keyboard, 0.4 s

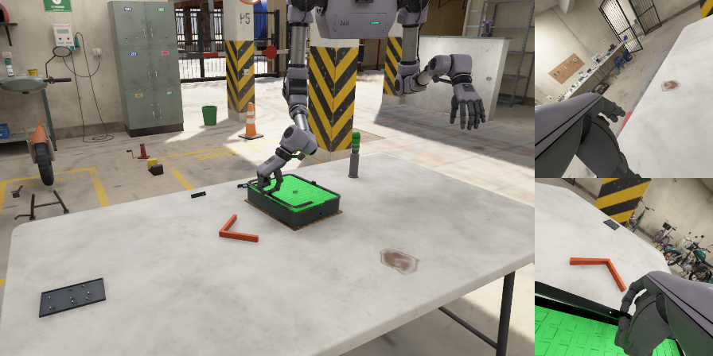R 3 560 1272, 1 100 -4, -95 -1 -33, 0, tips 16 38 108, 22 56 109, 5 45 65, -12 42 58, -28 39 52. L 667 321 1332, -1 100 -8, 5 8 99, 96, tips 15 13 122, 26 -106 124, 5 -106 125, -16 -106 122, -40 -102 103. Base. Camera 641, 0 37 93, 100 1 0

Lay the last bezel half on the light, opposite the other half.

R> a2 f13 w1 i1
